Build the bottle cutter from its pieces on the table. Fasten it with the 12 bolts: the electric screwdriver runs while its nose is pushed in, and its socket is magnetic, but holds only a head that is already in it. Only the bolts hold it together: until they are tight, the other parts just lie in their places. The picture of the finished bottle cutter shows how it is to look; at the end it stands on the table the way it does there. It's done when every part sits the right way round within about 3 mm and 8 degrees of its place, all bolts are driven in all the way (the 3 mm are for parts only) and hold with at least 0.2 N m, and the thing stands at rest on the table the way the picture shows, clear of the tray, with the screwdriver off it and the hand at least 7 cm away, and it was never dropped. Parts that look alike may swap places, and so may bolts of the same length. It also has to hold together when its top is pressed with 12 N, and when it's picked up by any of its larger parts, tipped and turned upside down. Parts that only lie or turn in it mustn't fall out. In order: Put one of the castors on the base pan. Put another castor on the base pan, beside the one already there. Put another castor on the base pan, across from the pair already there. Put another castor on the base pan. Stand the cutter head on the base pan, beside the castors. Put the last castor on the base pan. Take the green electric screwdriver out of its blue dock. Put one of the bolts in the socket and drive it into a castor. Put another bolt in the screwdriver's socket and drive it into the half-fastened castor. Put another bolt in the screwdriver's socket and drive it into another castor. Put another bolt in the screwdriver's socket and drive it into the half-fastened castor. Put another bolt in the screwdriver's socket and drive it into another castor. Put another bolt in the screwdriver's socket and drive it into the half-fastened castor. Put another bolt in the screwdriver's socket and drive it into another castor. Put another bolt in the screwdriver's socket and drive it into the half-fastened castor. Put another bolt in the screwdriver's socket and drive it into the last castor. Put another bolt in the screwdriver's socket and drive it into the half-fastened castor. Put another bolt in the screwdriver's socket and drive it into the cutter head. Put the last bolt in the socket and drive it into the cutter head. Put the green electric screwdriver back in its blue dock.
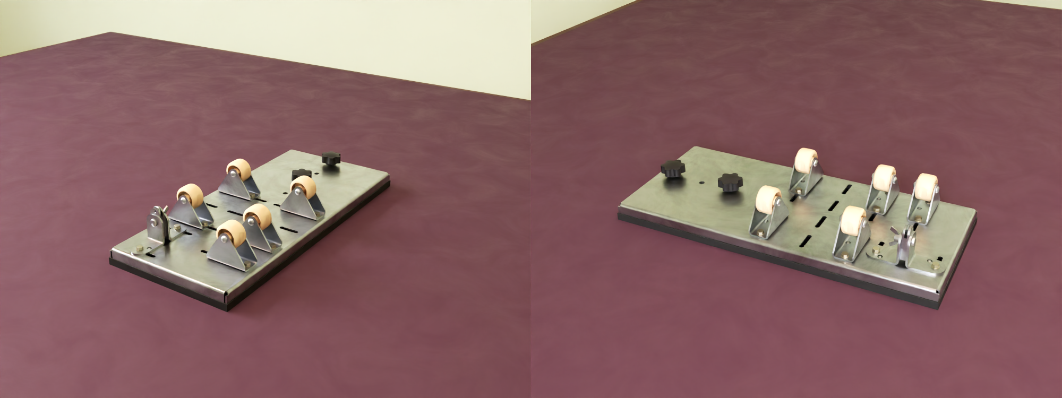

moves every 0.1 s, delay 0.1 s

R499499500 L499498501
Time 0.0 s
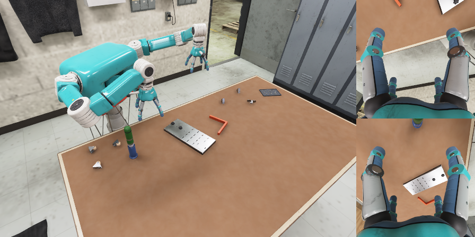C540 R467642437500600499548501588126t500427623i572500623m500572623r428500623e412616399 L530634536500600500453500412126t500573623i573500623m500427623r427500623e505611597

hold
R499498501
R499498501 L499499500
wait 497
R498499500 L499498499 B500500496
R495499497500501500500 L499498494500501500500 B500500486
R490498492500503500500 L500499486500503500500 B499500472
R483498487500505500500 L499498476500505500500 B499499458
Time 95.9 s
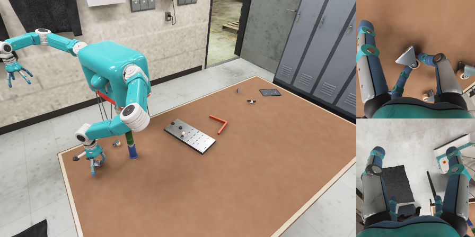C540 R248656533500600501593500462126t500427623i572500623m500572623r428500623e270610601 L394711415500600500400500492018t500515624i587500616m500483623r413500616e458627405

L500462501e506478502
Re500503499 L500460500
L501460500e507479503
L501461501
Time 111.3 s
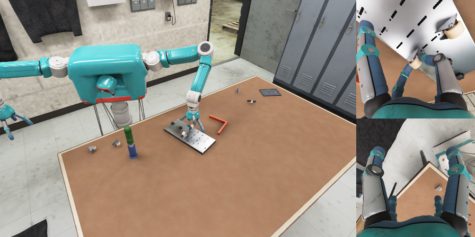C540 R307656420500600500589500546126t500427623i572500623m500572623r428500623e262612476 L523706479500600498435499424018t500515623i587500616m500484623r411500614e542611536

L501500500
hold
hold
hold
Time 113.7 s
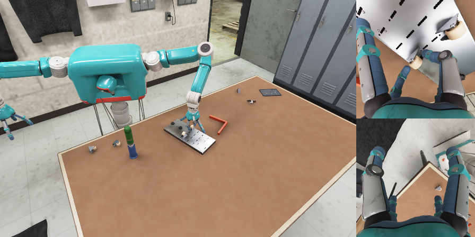C540 R307656420500600500589500546126t500427623i572500623m500572623r428500623e262612476 L524707479500600498435499424038t500526624i591500613m500475623r410500614e542611536

Li503500497r496500497
Li503500497
L499496501r496500497
L499488501r497500497
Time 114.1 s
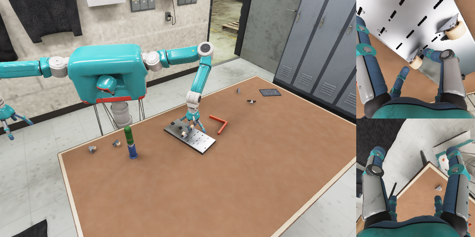C540 R307656420500600500589500546126t500427623i572500623m500572623r428500623e262612476 L524707479500600498435499424042t500528624i595500610m500472623r409500613e542611536

L500481501r497500497
L500479500r497500497
L500481500r498500498
L500486500r496500496
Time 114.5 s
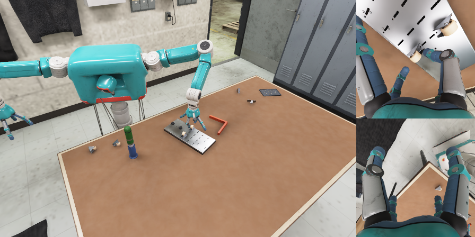C540 R307656420500600500589500546126t500427623i572500623m500572623r428500623e262612476 L523701479500600498435499424042t500528624i596500608m500472623r408500612e541609538

L500490501
L500493501
hold
L500498500
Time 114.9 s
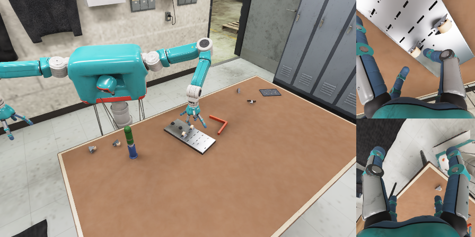C540 R307656420500600500589500546126t500427623i572500623m500572623r428500623e262612476 L523697479500600498435499424042t500528624i596500608m500472623r408500612e541607540

L500498500
hold
hold
hold
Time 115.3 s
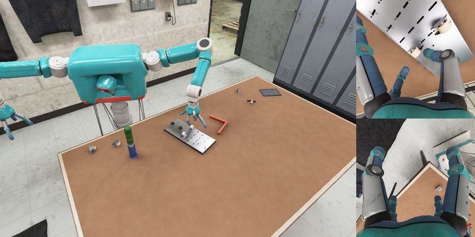C540 R307656420500600500589500546126t500427623i572500623m500572623r428500623e262612476 L523697479500600498435499424042t500528624i596500608m500472623r408500612e541607540

hold
hold
hold
hold
